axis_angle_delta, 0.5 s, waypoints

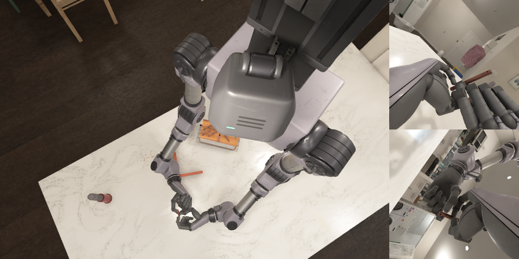R 429 9 164, 91 39 17, -42 87 25, 0, tips 16 38 108, 21 53 108, 5 45 63, -12 43 56, -28 40 51. L 430 5 131, 24 -96 -12, -97 -24 -3, 5, tips 15 -32 108, 22 -61 110, 5 -43 74, -11 -40 66, -27 -38 60. Base. Camera 362 50 1358, -22 -19 -96, -64 77 0

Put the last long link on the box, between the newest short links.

right thumb: 0.2 0.7 -0.3; index: 0.0 -0.7 -0.5; middle: 0.0 0.0 0.1; ring: 0.0 0.0 0.0; little: 0.0 0.0 0.0
left gripper: 0.0; thumb: 0.0 -0.7 0.0; index: 0.0 0.4 -0.1; middle: 0.0 0.0 0.0; ring: 0.0 0.0 0.0; little: 0.0 0.0 0.0
base: 0.0 0.0 0.0
